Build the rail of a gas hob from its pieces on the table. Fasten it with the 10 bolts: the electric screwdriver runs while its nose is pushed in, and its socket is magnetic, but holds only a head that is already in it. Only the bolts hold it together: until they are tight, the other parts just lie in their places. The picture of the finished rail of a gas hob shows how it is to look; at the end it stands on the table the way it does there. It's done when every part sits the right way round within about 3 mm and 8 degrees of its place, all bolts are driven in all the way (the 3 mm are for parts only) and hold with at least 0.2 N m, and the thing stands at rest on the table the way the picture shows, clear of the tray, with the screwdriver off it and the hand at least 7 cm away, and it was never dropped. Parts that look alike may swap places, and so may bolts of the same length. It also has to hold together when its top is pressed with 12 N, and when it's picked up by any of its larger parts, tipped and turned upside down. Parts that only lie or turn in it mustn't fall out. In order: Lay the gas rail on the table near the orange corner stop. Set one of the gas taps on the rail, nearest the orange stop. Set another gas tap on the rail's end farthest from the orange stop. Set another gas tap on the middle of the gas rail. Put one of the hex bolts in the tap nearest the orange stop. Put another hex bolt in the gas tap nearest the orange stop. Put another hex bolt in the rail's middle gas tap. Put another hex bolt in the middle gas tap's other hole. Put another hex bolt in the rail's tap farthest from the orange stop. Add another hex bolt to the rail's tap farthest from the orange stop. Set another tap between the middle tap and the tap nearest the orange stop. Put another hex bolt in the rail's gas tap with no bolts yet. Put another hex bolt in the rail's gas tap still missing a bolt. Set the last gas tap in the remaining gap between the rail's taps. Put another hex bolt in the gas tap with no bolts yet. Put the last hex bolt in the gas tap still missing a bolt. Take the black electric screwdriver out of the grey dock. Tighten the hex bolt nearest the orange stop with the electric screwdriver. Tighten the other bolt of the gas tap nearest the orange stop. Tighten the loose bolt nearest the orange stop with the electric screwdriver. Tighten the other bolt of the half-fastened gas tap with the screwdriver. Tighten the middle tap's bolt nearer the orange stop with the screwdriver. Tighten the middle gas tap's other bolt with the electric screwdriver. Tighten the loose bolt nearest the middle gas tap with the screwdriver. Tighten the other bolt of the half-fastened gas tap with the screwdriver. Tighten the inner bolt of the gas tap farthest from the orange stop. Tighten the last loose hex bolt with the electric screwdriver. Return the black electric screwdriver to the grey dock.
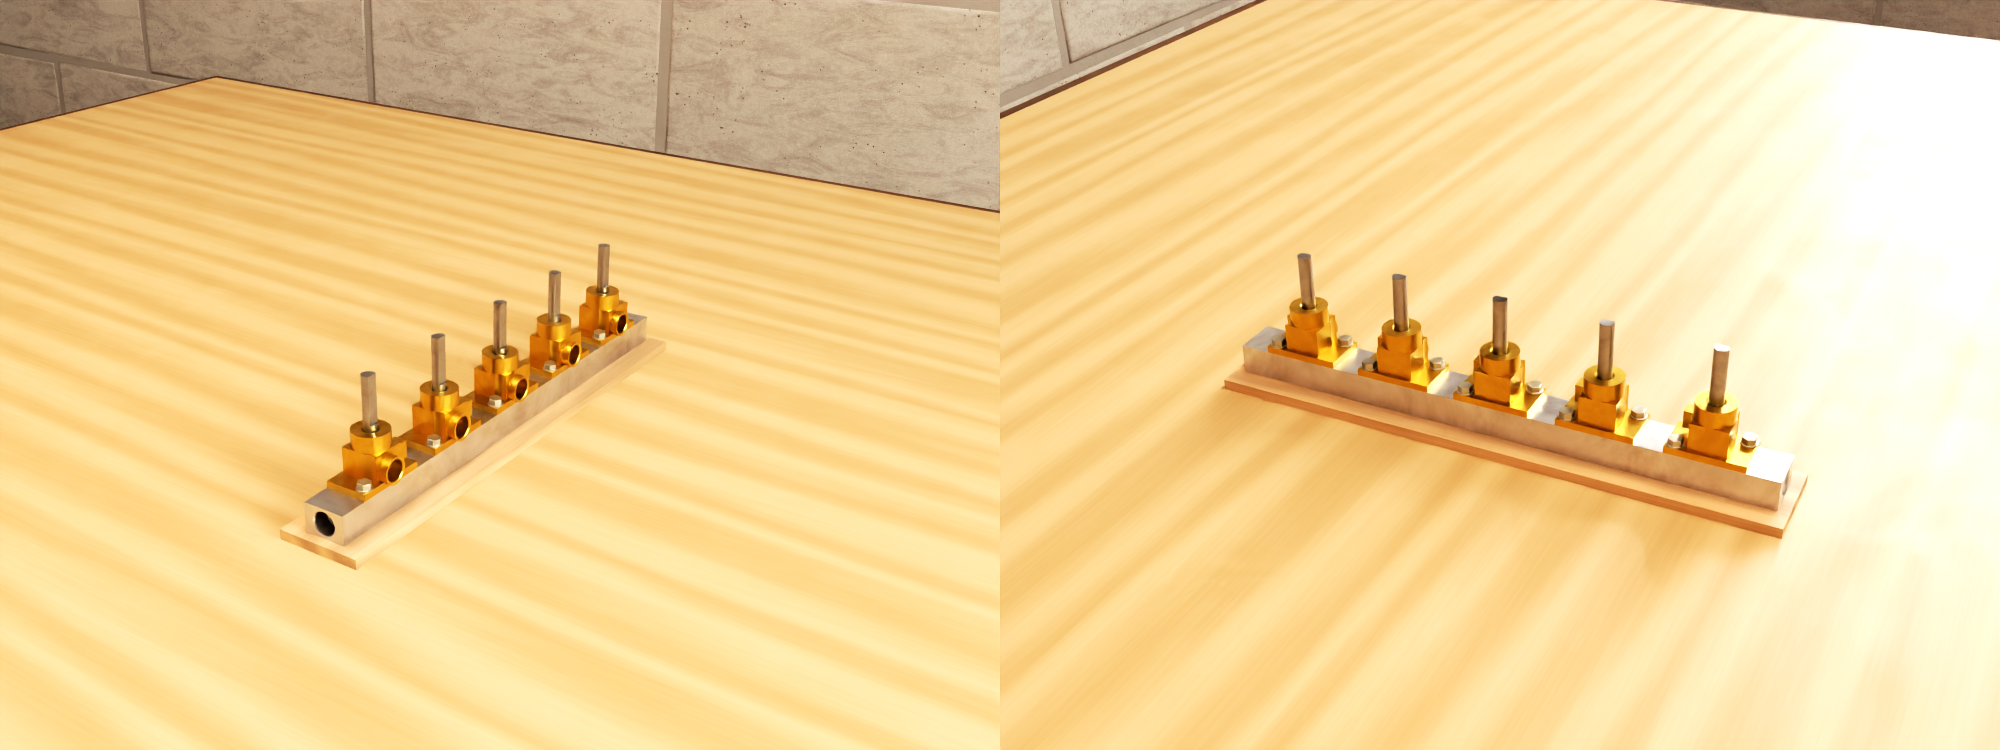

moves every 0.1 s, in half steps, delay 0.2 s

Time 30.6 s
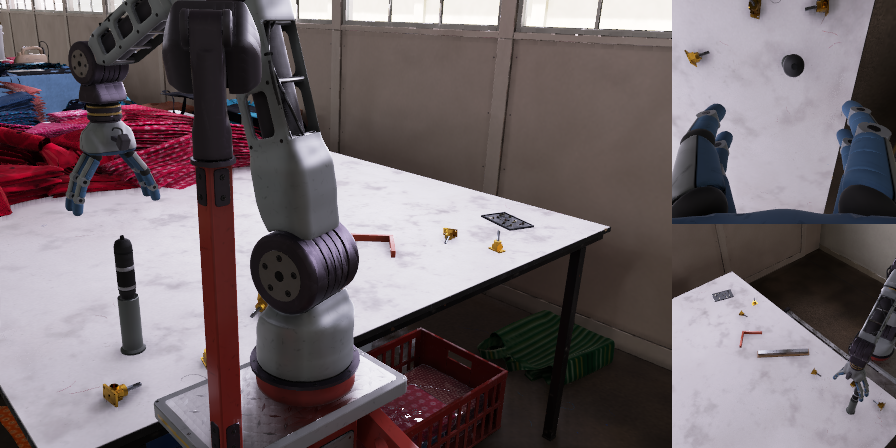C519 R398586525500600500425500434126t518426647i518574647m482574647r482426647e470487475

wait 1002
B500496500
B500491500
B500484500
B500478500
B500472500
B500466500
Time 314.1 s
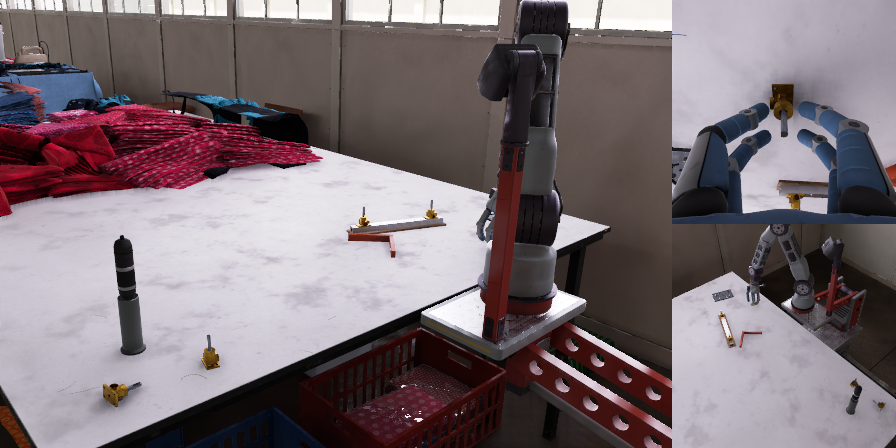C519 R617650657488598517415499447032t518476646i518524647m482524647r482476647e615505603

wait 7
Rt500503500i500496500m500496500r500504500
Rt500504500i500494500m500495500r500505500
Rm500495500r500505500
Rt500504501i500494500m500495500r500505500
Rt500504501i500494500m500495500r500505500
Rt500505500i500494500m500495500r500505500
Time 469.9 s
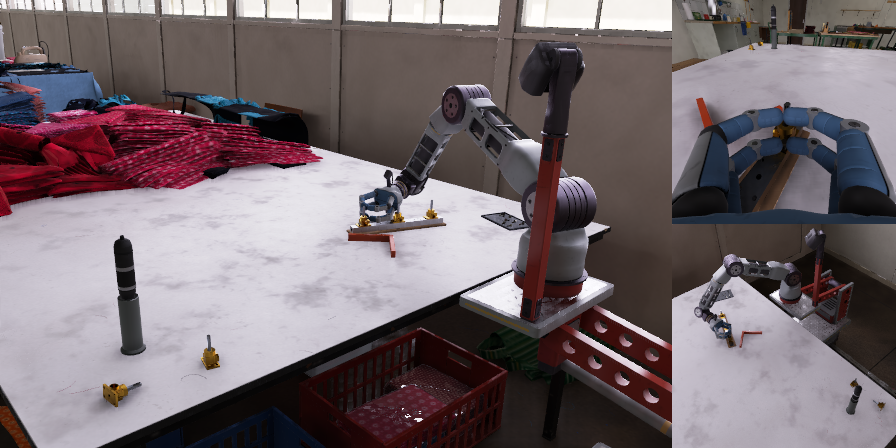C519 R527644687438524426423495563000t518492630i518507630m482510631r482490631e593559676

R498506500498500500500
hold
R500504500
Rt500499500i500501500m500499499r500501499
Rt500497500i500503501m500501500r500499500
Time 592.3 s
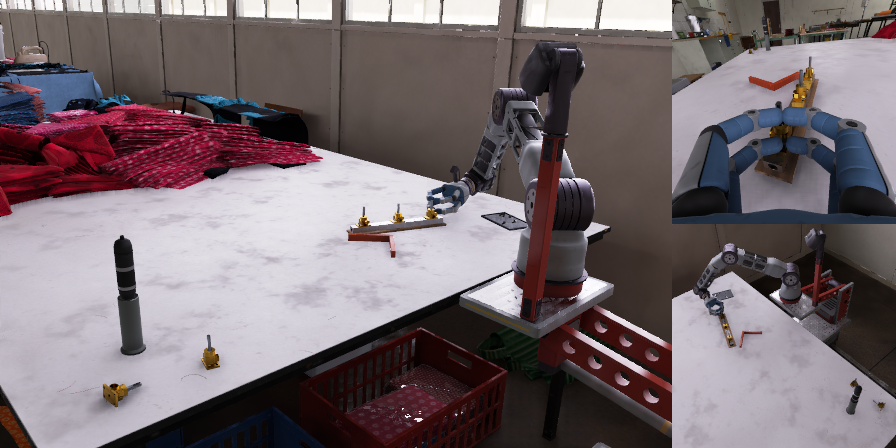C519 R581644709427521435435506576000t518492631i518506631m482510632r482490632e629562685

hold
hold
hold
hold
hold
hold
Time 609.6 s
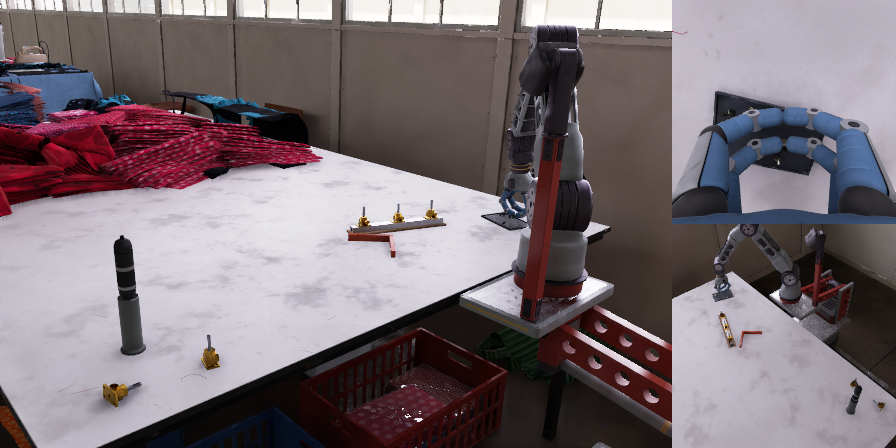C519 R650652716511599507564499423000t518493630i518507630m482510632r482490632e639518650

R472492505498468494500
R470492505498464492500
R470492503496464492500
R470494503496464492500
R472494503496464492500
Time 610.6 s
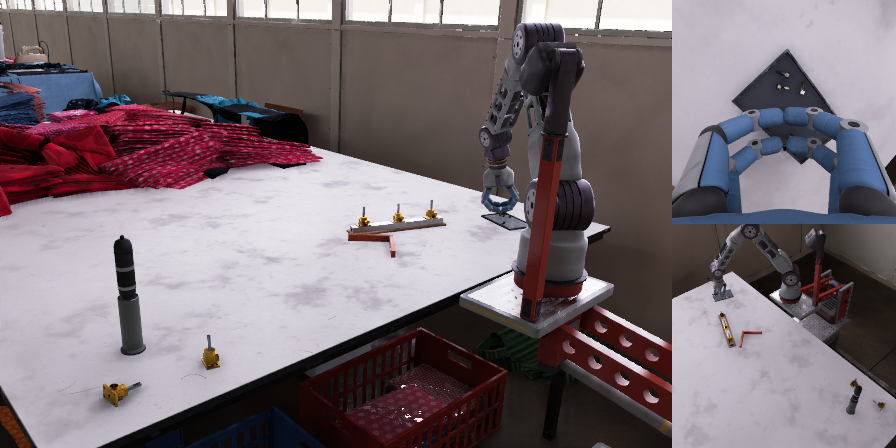C519 R636649718520597509595482476000t518493630i518507630m482510631r482490632e629517649

R472498499494464490500
R474498497494464490500
R474500497492464490500
R476498497492464492500
R474498499492464492500
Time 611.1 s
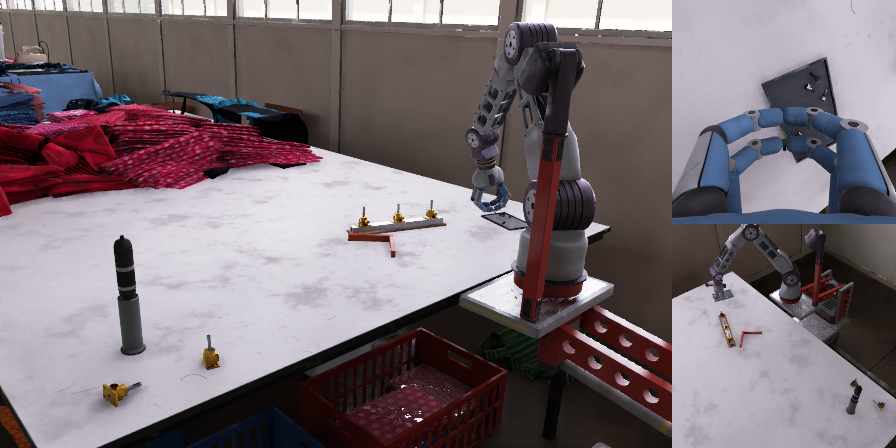C519 R629648717525596511596474510000t518493630i518507630m482510631r482490632e624517648

R476498497494466490500
R476500495492466490500
R476500493492464490500
R476500493492464490500
R478498493492466490500
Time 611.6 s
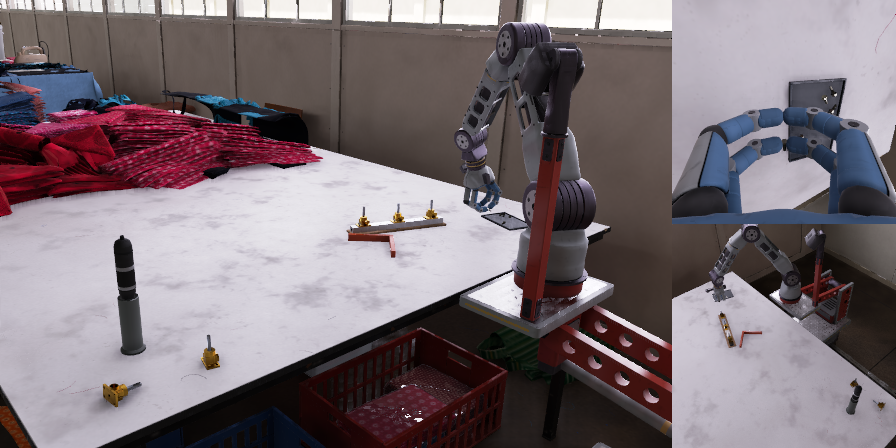C519 R622648716529595513585468542000t518493630i518507630m482510631r482490632e619517648

R480500492490466490500
R480500490490464490500
R480500490490464488500
R482500490490466488500
R482502490490466490500
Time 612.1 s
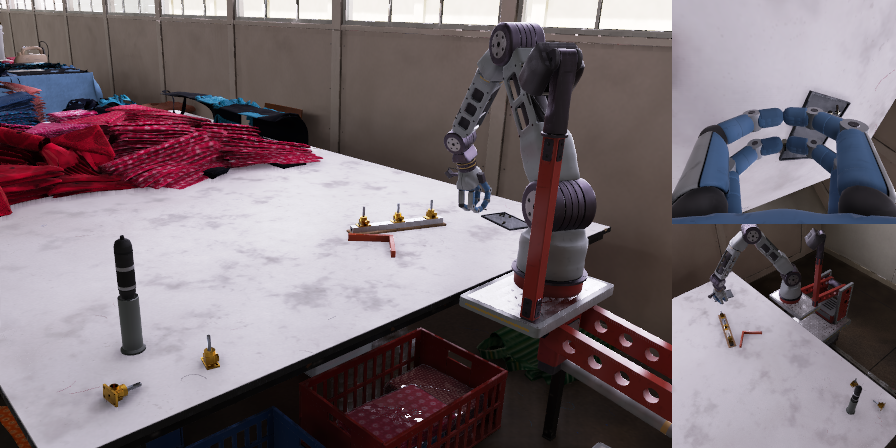C519 R616647714534593515562466570000t518493630i518507630m482510631r482490632e615517646

R482500490490466490500
R482500490490466488500
R484502488490466488500
R486502488490466488500
R486500488490466488500
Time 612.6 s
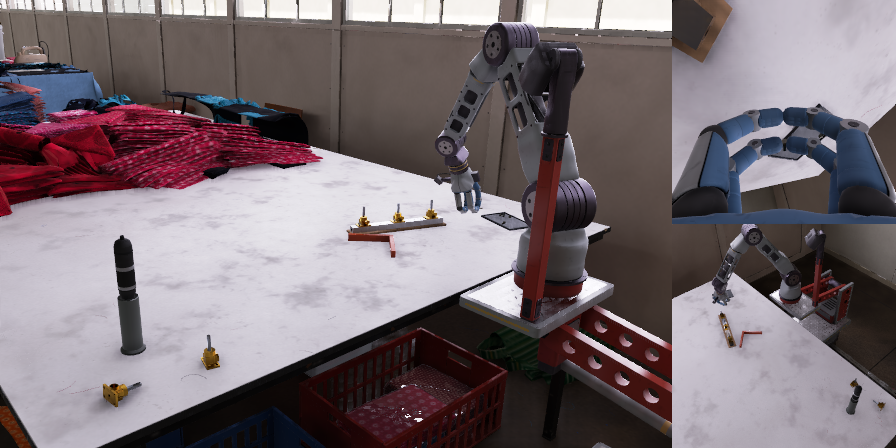C519 R612647712538591518533468589000t518493630i518507630m482510631r482490632e611517645

R486500488488466488500
R486500488488466488500
R488500488490468488500
R490500488490468488500
R490500488488466486500
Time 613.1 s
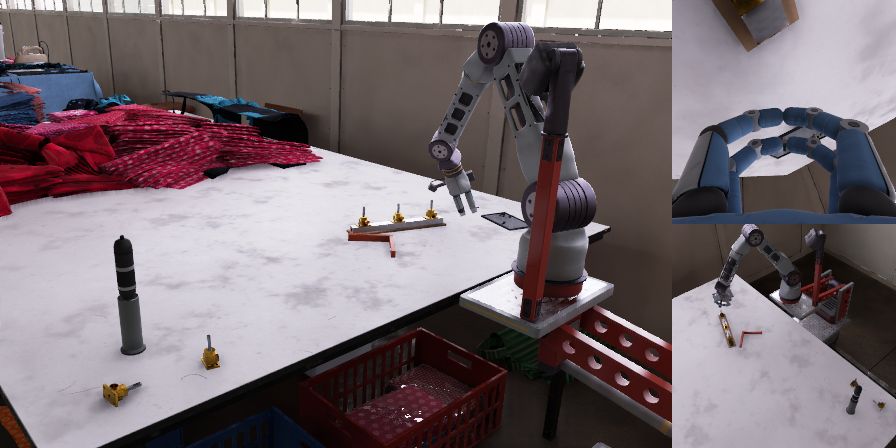C519 R608647709542588521500476597000t518493630i518507630m482510631r482490632e607517643

R492500488488466486500
R492500488488468486500
R492500488488468486500
R492500488488468486500
R492498488488468486500
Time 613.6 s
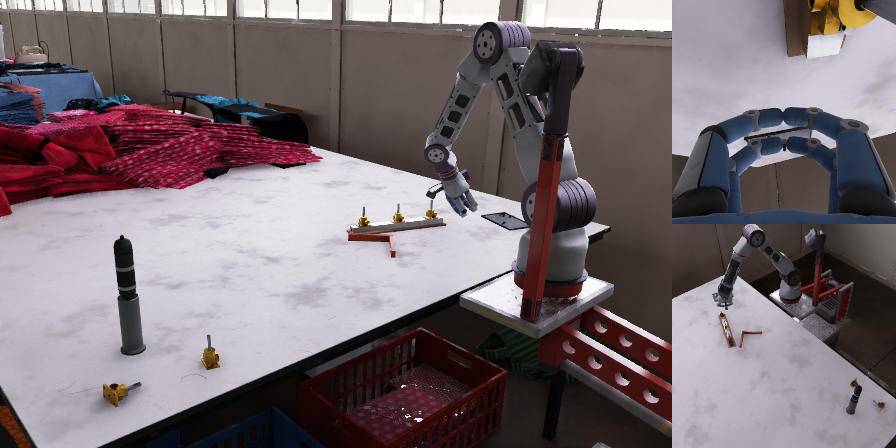C519 R606647706546585525468489594000t518493630i518507630m482510631r482490632e604517642

R494498488488468484500
R496498488488468484500
R496498490486468484500
R496498490486468484500
R496498490488470484500
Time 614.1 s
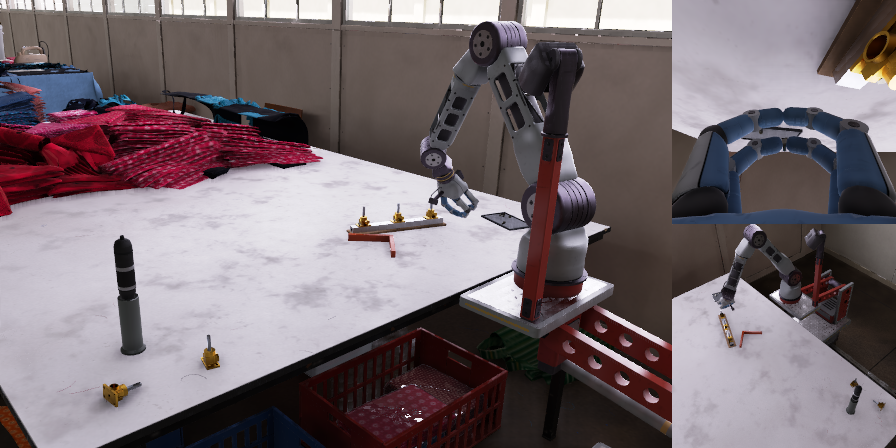C519 R604647703549582530441506580000t518493630i518507630m482510631r482490632e601517640

R498496492488470484500
R498496492486470482500
R498496492486468482500
R498496492488468482500
R498494494488470482500
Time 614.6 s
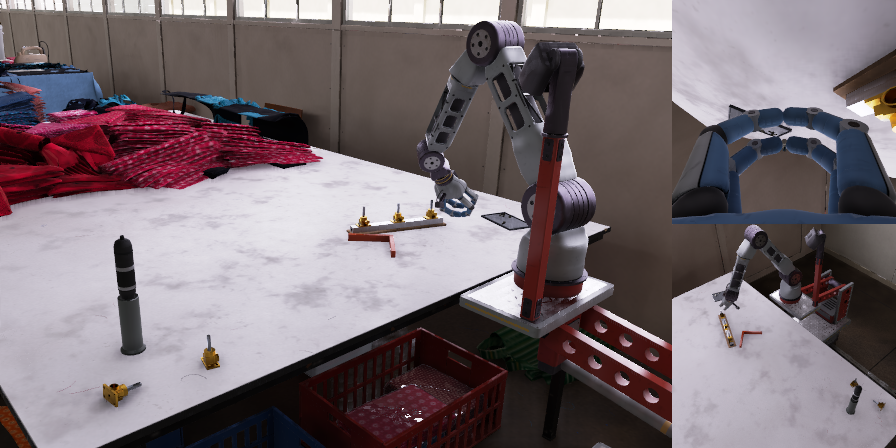C519 R604646701552578534423526559000t518493630i518507630m482510631r482490632e599517638

R498494494486472482500
R498494494486472482500
R498494494488470480500
R498494496488470480500
R500494498486472480500
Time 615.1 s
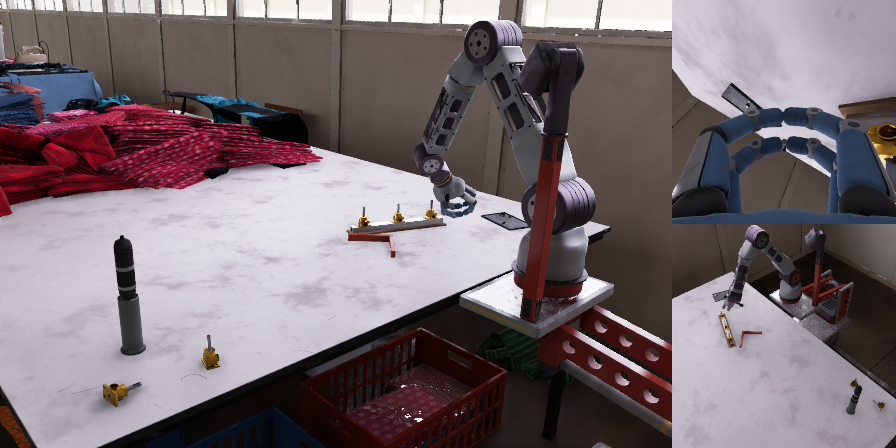C519 R603644699555574539416545531000t518493630i518507630m482510631r482490632e598516636

R500492498486472480500
R498492498485472478500
R496490498485472478500
R496492498485472478500
R498490500487472478500
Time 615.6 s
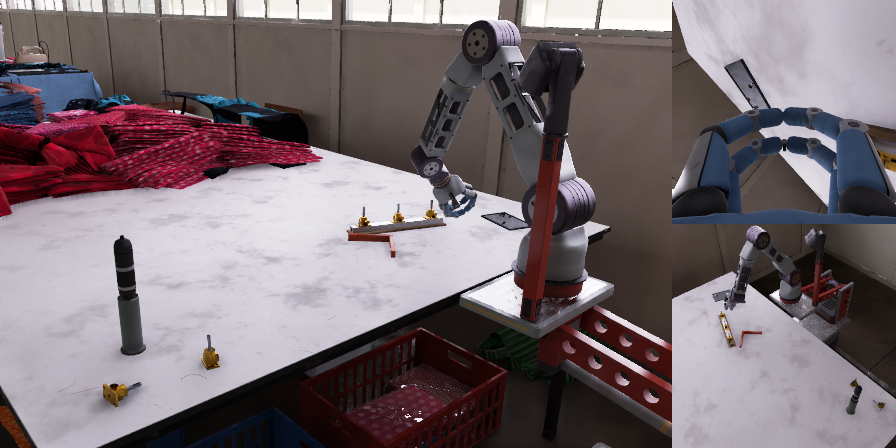C519 R603642699557569545422563502000t518493630i518507630m482510631r482490632e596516635

R496490500487474478500
R494490500485474476500
R494490500485474476500
R496490502485476476500
R494488502485476476500
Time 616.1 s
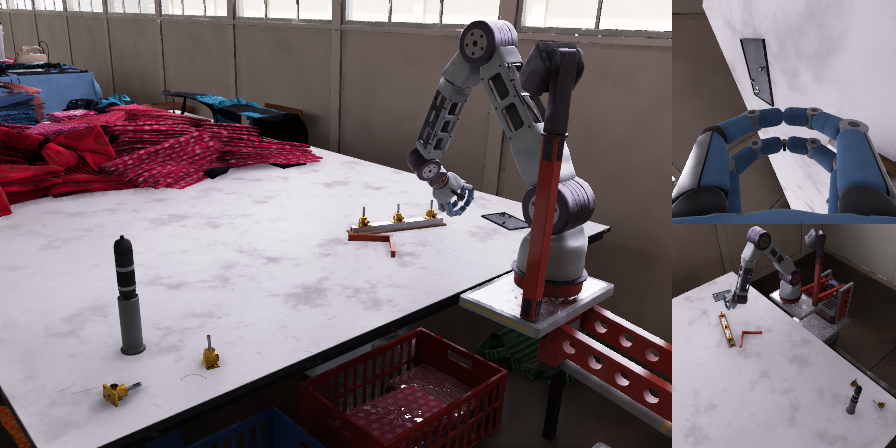C519 R601639699559563551440576475000t518493630i518507630m482510631r482490632e594516633

R492490504487476476500
R492488504487476474500
R492490504485476474500
R490488502485476474500
R488488502485476474500
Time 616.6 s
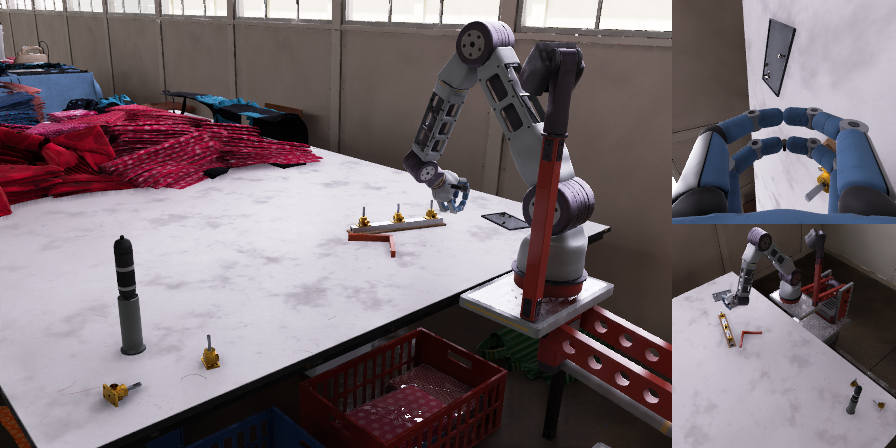C519 R600636700560556556467582454000t518493630i518507630m482510631r482490632e592517632

R488488504487478472500
R488488504487478472500
R486488504485478472500
R486488504485480472500
R484488504487480470500
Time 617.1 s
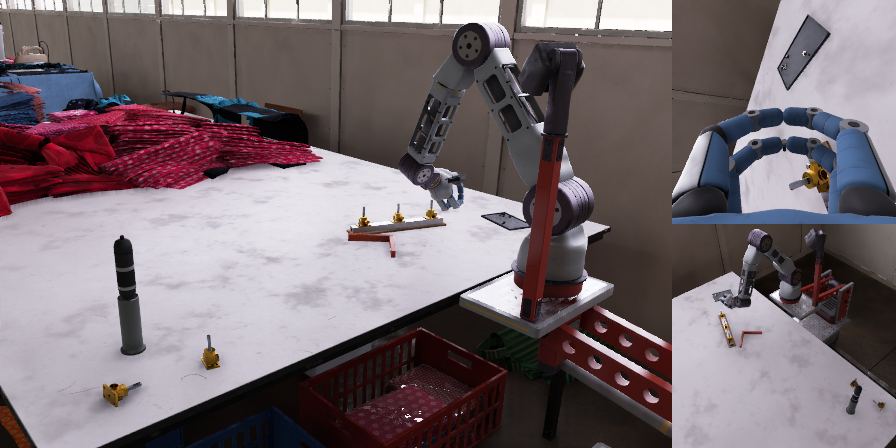C519 R596632701561549562499579439000t518493630i518507630m482510631r482490632e589517631

R486490504489484474500
R492494502494492486500
hold
hold
hold
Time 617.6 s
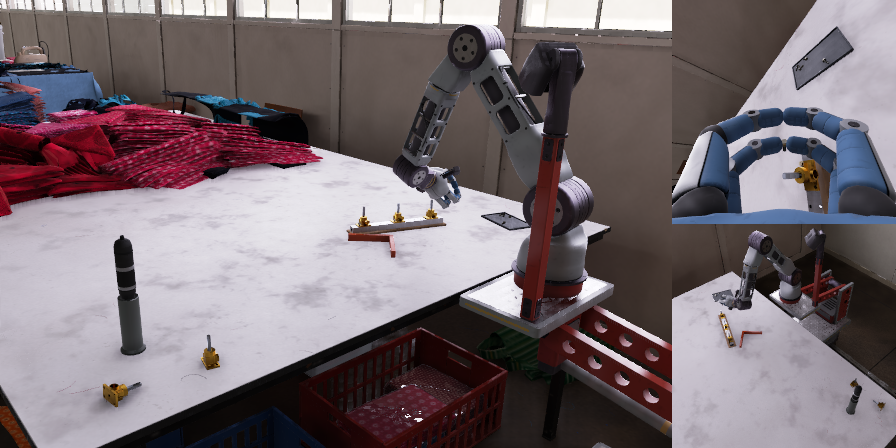C519 R593630702562543566522571433000t518493630i518507630m482510631r482490632e587519631

hold
R498498500498496496500
R490494502492490484500
R482490504487484474500
R478490505487482470500
R478490503487484470500
R476490505487484468500
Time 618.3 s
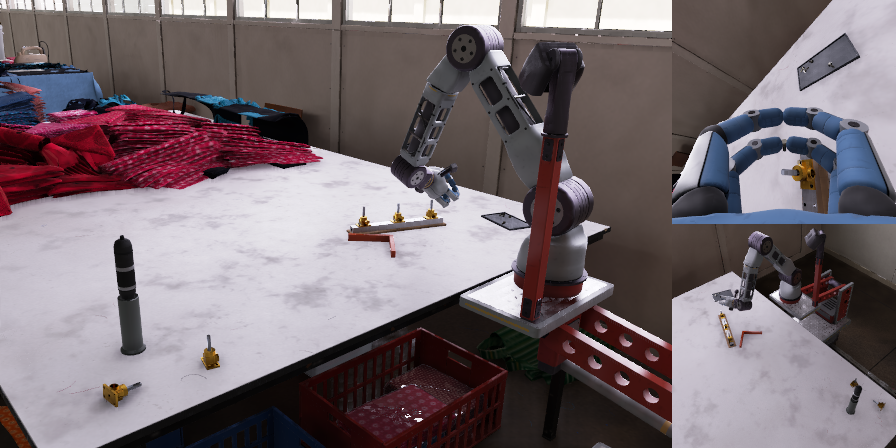C519 R591628703561540568533565431000t518493630i518507630m482510631r482490632e585519631

R476492505487484468500
R474494505485484468500
R472496503485486468500
R472500503487486468500
R472506503487486466500
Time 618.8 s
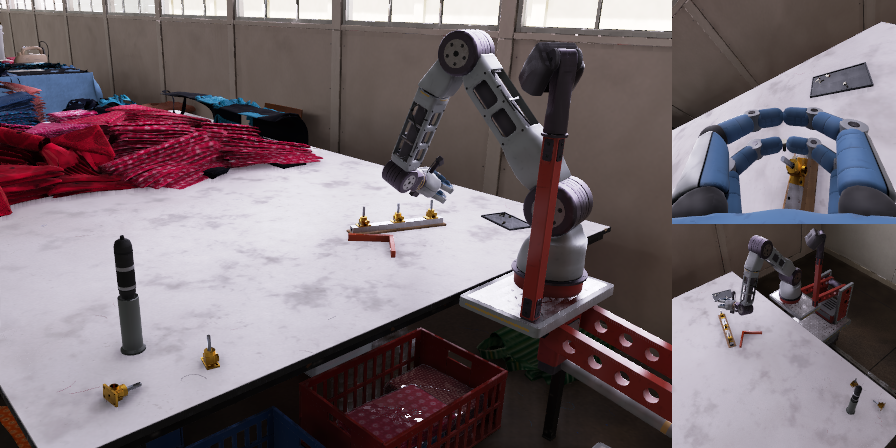C519 R585626704561531573560542432000t518493630i518507630m482510631r482490632e580522631

R474508503487488466500
R476514503487490466500
R480520502487490468500
R484530502489490472500
R490544502494494484500
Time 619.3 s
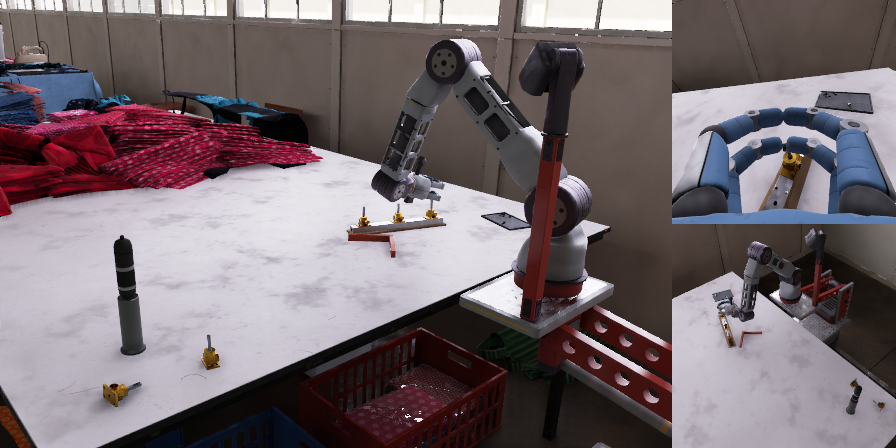C519 R577627704561522576576512436000t518493630i518507630m482510631r482490632e573528632

R496550502498498494500
R500540500
R502528500
R500518500
R500510500
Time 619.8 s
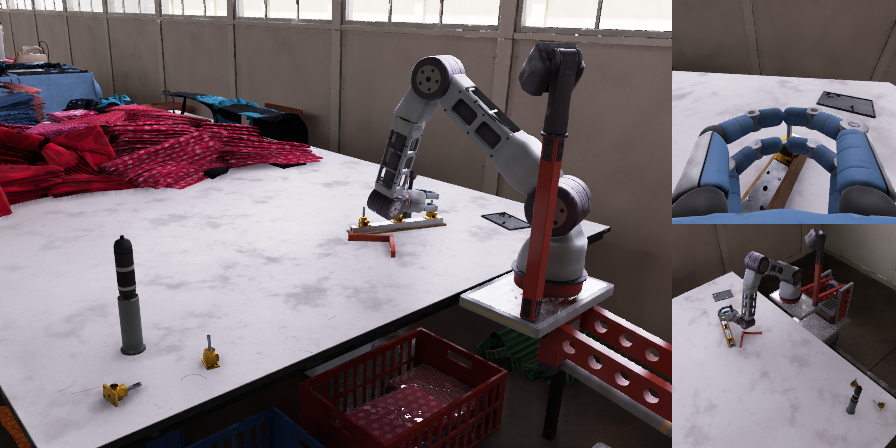C519 R575637705560517578579499439000t518493630i518507630m482510631r482490632e565538637

hold
R500504500
R500502500
hold
hold
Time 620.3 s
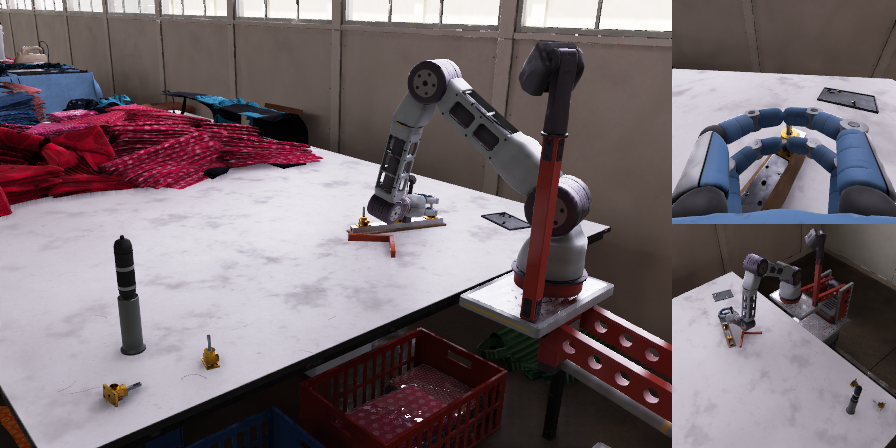C519 R575640705560518578579499439000t518493630i518507630m482510631r482490632e564540638

hold
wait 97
R504502496506496498500
R504504494510492496500
R504506494510492496500
R502504496508494498500
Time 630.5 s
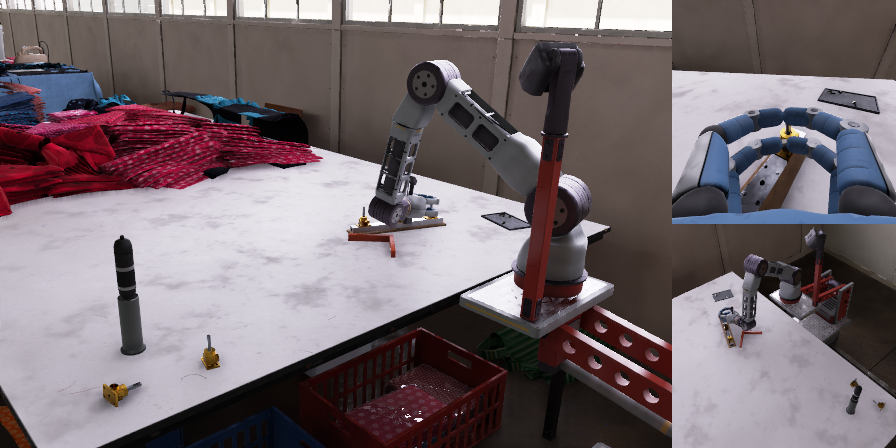C519 R575641704559515579580499440000t518493630i518507630m482510631r482490632e563541638

hold
R502502498502498500500
hold
R500500500
hold
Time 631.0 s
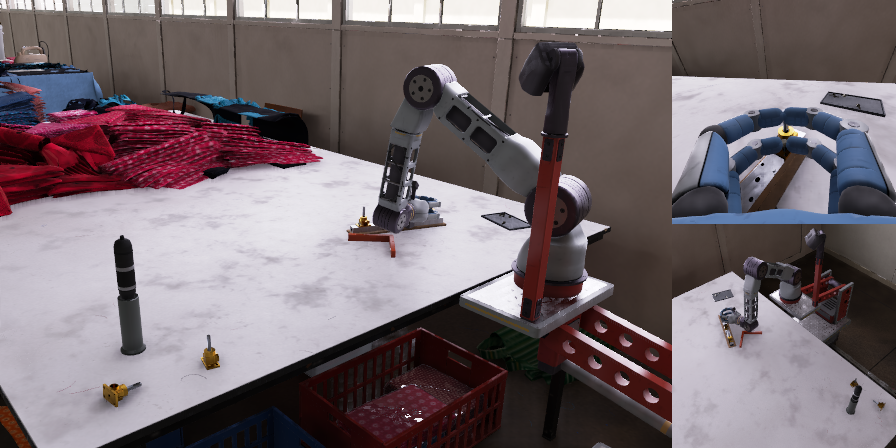C519 R576641704556510582583501444000t518493630i518507630m482510631r482490632e561543638

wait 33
R500502500
R500504500
R500506500
hold
R500504500
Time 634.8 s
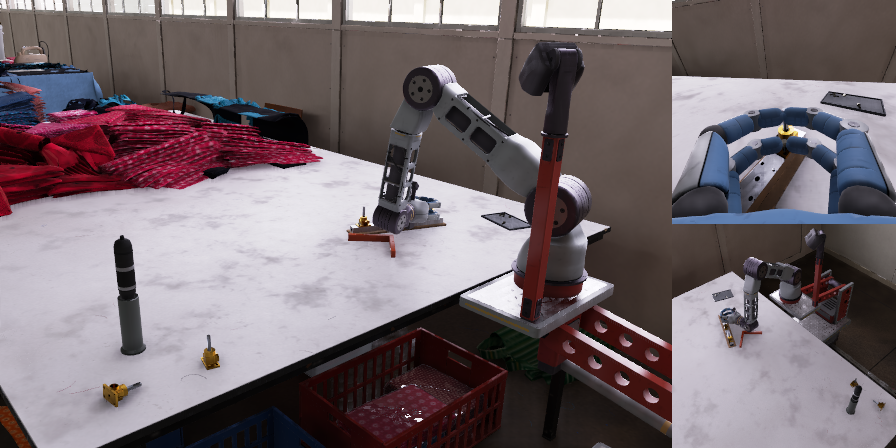C519 R576642704556510582583501444000t518493630i518507630m482510631r482490632e561544638

R502504500
hold
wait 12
R500502502498500500500
R500502502498500502500
hold
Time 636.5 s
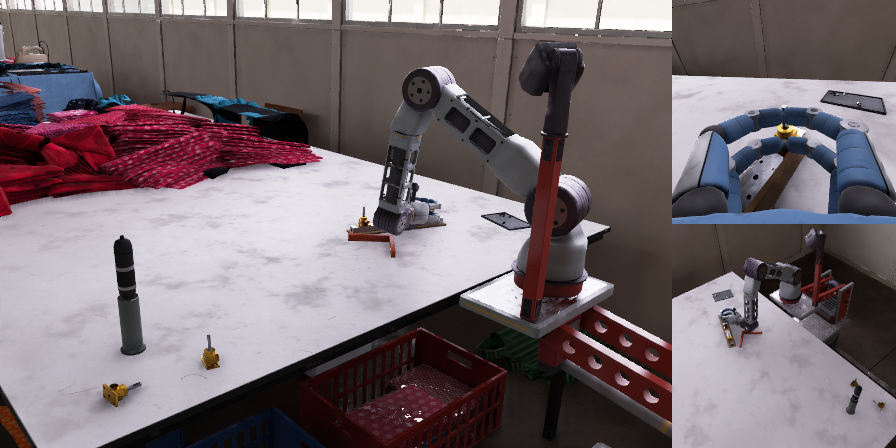C519 R576643704556510582583501444000t518493630i518507630m482510631r482490632e561545639

hold
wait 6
R500502500
R500504500
R500504500
hold
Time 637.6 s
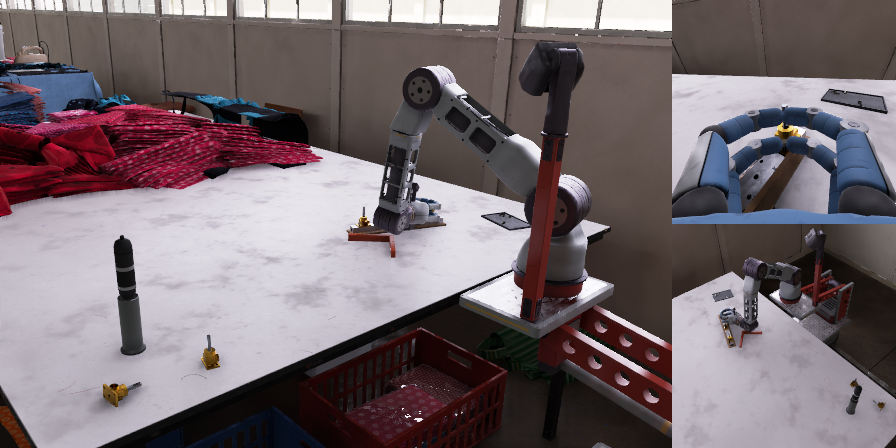C519 R576643704556511582583501444000t518493630i518507630m482510631r482490632e561544639

R500502500
hold
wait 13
R500502500
R500504500
R500504500502500502500
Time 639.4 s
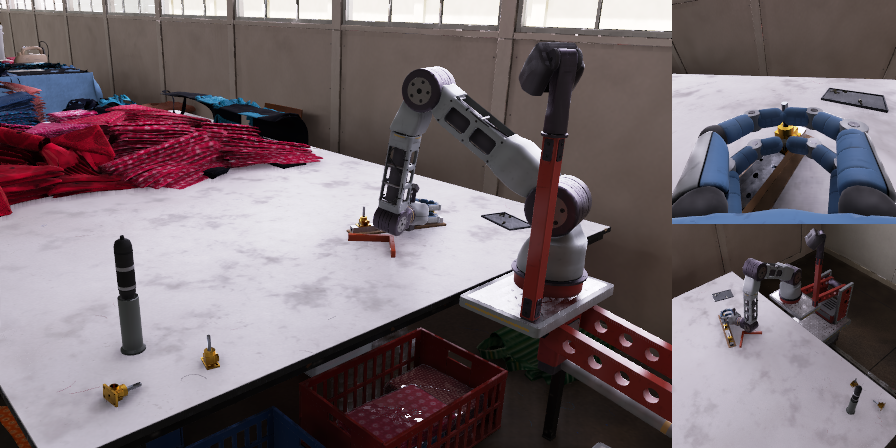C519 R576644704556511582583501444000t518493630i518507630m482510631r482490632e561545639

Rt500499500i500500499m500497498r500503498
Rt500498500i500502500m500499498r500501498
Rt500496501i500504501m500501499r500499499
Ri500504501m500502499r500498499
Rm500502500
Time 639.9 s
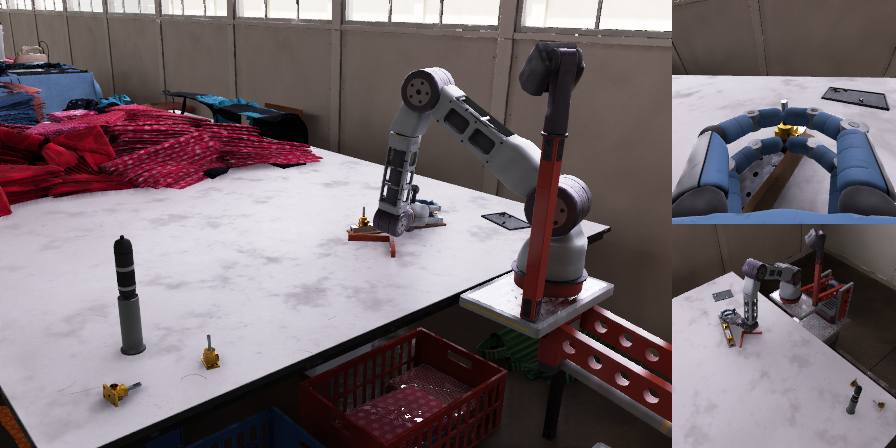C519 R576644704556511582583503444000t518492630i518507630m482510631r482490631e560546639

hold
R500494500i500501500
R500484500
R500472500
R500460500
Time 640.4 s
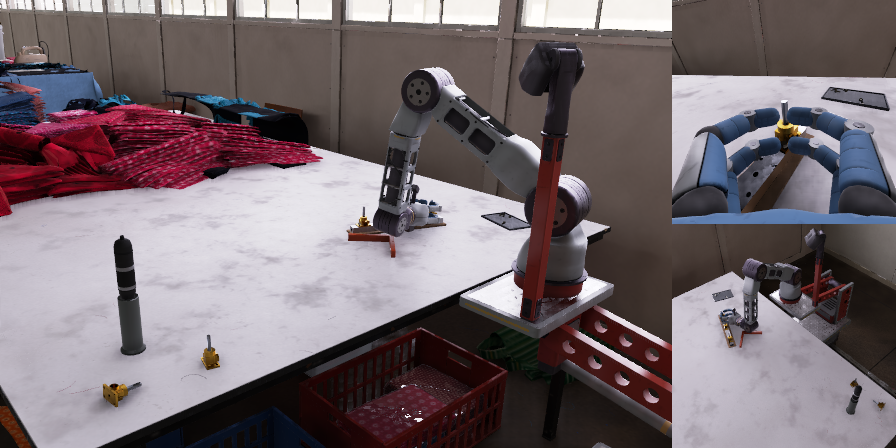C519 R576644704556511582583503444006t518489631i518511631m482512630r482488630e561545639

R500450500
R500446500
R500452500
R500460500
R500476500
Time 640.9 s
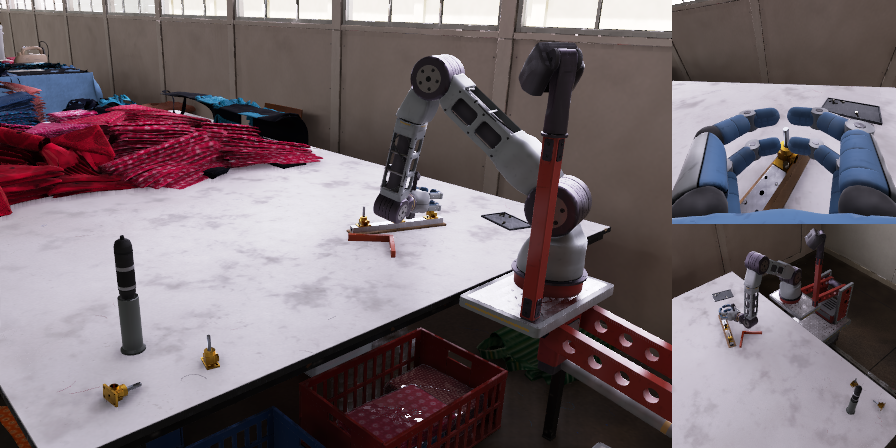C519 R576633704556511582583503444007t518488631i518511631m482512631r482488630e566536635

R500490500
hold
hold
hold
hold
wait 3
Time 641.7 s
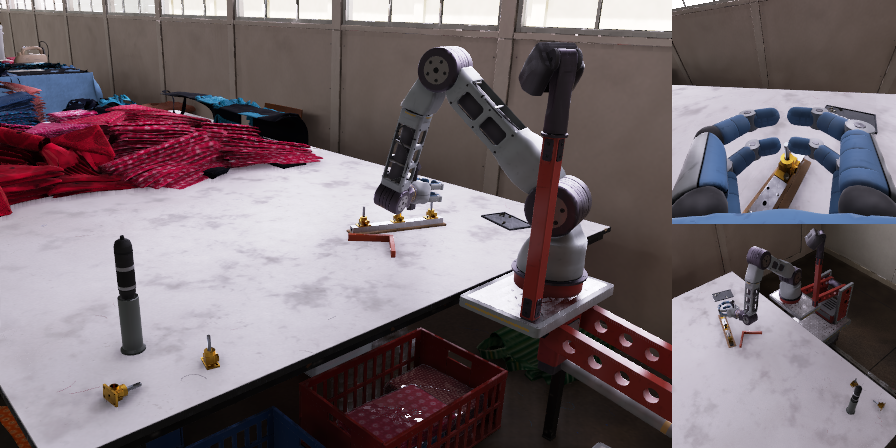C519 R576627704556511582583503444007t518488631i518511631m482512631r482488630e569532633

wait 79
R500492500
R500480500
R500470500
R498466500
R498470500
hold
hold
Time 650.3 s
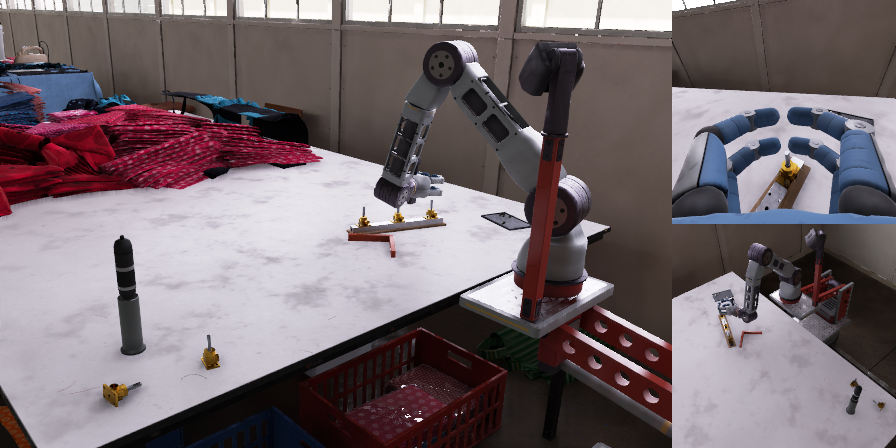C519 R576622704556511582583503444007t518488631i518511631m482512631r482488630e572528631

hold
hold
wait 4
B500503500
B500514500
B500529500
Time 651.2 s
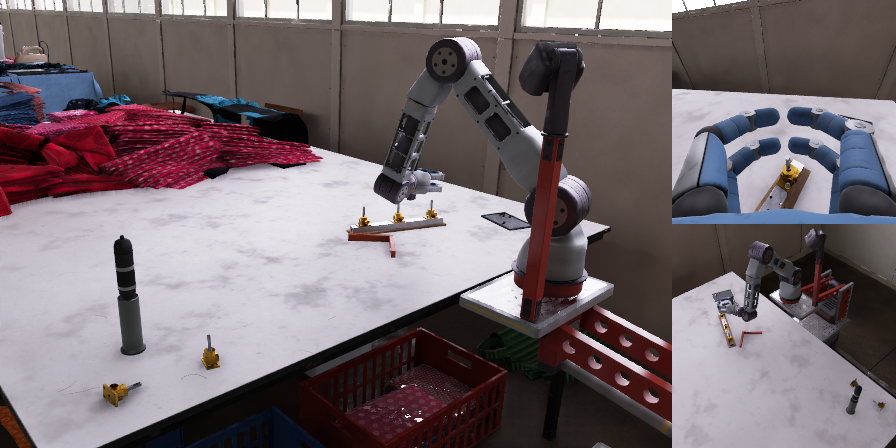C519 R576620704556511582583503444007t518488631i518511631m482512631r482488630e573527630

B500542500
B501546500
B501539500
B500524500
hold
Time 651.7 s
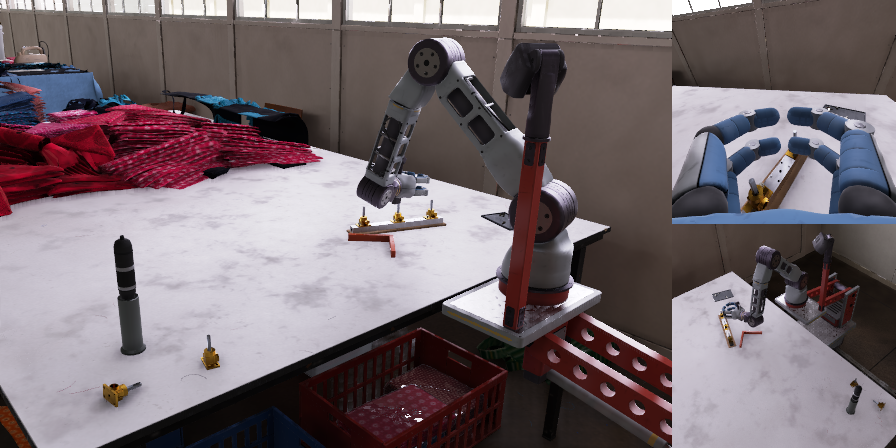C519 R562620692556511582583503444007t518488631i518511631m482512631r482488630e561527620

R502500500
hold
hold
hold
hold
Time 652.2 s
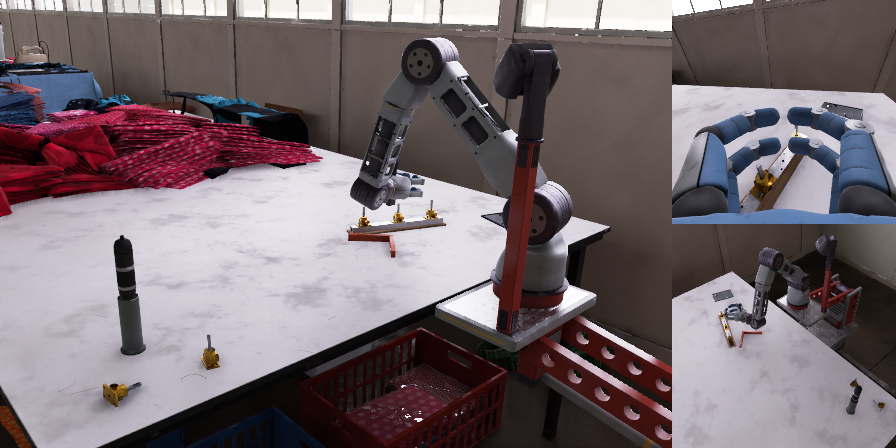C519 R559620690556511582583503444007t518488631i518511631m482512631r482488630e557527616

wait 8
Rt500499501i500501502m500501502r500499502
Rt500488509i500512510m500511510r500489510
Rt500469517i500533518m500533518r500467518
Rt500451515i500552515m500552515r500448515
Rt500455507i500550506m500550506r500450506
Rt500470500i500533499r500467499
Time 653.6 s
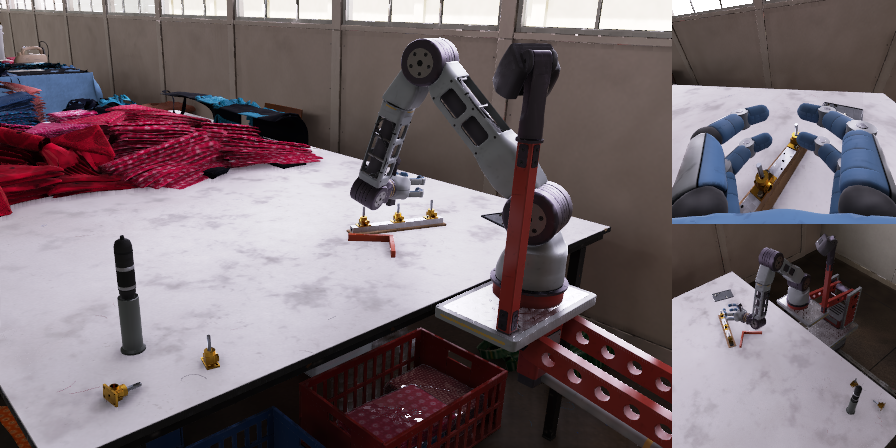C519 R559620689556511582583503444045t518469644i518530645m482530645r482470645e557527615

Rt500483498i500516497m500516497r500484497
hold
hold
hold
hold
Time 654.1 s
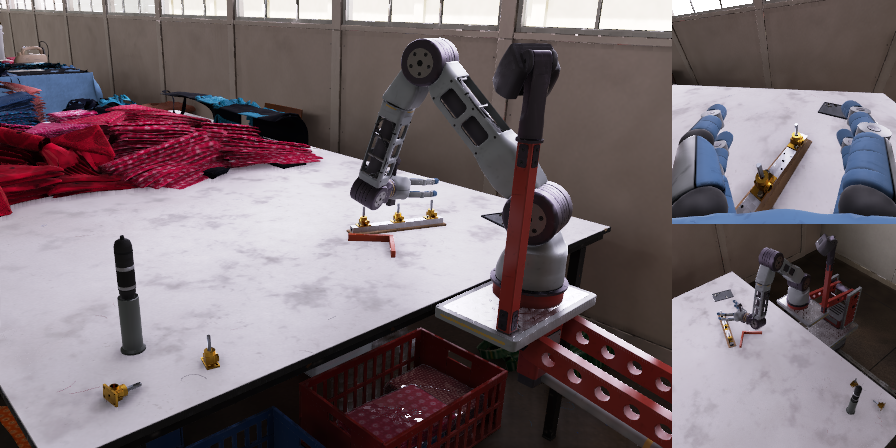C519 R559620689556511582583503444126t518426647i518573647m482574647r482427647e557527615

R498500498t501502500i500499500m500498500r500502500
R492500486500500502500t501506500i500495500m500495500r500505500
R481502470500500506500t500509500i500492500m500492500r500508500
R471502453500500510500t500510500i500490500m500490500r500510500
R463502439500502514500t500509500i500490500m500489500r500511500
R452500425500502518500t500507500i500489500m500489500r500511500
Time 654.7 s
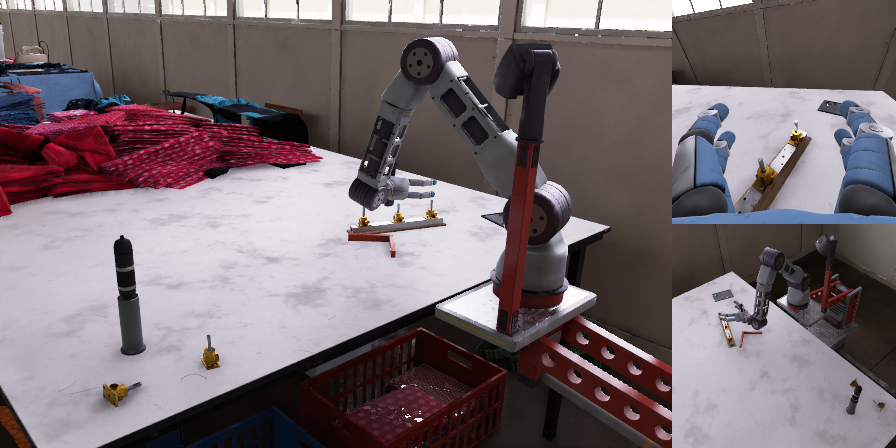C519 R557620686555512582583504444121t519432647i518569647m482569647r482431647e556526613

R446502417500502520500t500506500i500489500m500489500r500511500
R444502413501504524500t500505500i500489500m500489500r500511500
R442502411501504528500t500506500i500489500m500489500r500512500
R440502411499504528500t500507500i500489500m500489500r500512500
R442502411499506530500t500508500i500489500m500489500r500512500
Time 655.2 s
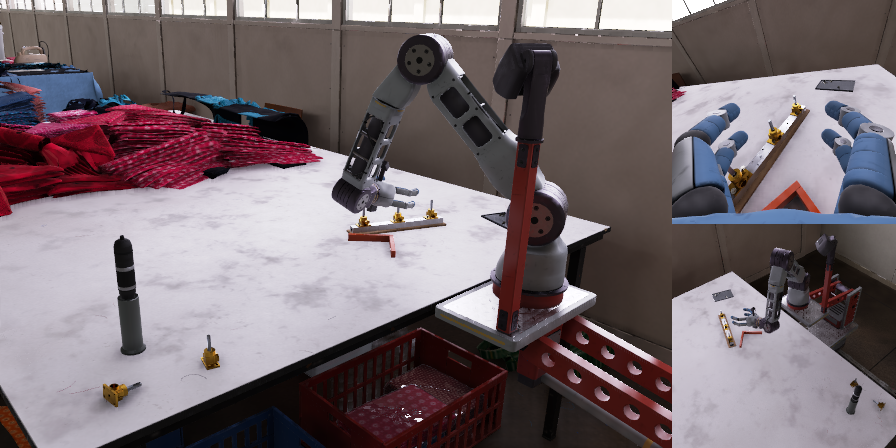C519 R545621666554521582580519443093t519444647i518553647m482553647r482448647e552523599

R442500413499508532500t500508500i500489500m500488500r500512500
R442500413499508532500t500508500i500488500m500488500r500512500
R442502413499510532500t500509500i500488500m500488500r500512500
R442502413499510534500t500509500i500488500m500488500r500511500
R442500413499512536500t500509500i500494500m500495500r500505500
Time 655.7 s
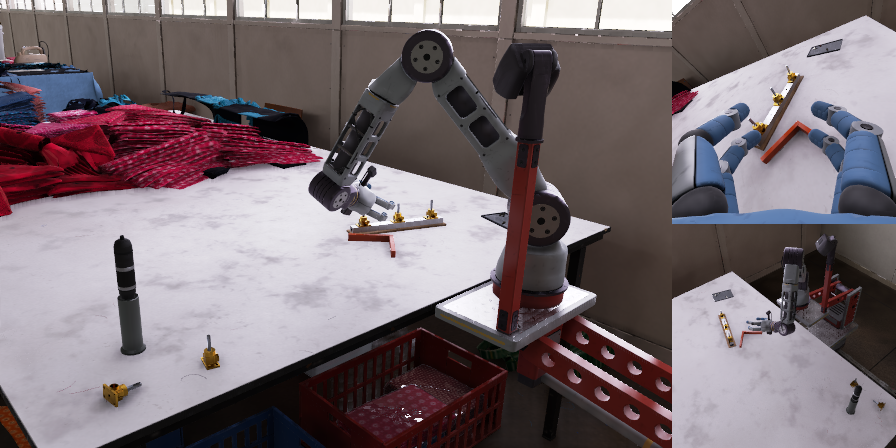C519 R529621642550536579568540439066t518455647i518537647m482536647r482465647e551521584

R442500411499512536500t500510500i500494500m500494500r500504500
R440500411497514536500t500511500
R440498411497516538500t500503499i500496499m500496499r500504499
R442498411495518538500t500510497i500485496m500485496r500515496
R442498411495518538500t500516494i500476491m500476491r500524491
